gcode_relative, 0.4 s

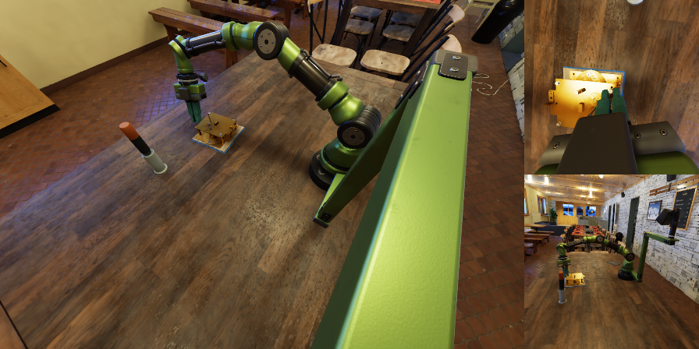R 540 112 85, -18 29 -94, 93 36 -6, 8. Camera 19 441 534, 30 -46 -83, -84 -55 0

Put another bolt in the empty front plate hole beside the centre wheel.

G91 G1 X-0.5 Y0.4 Z-2.6 A0.0 B0.0 C0.0 S0.0
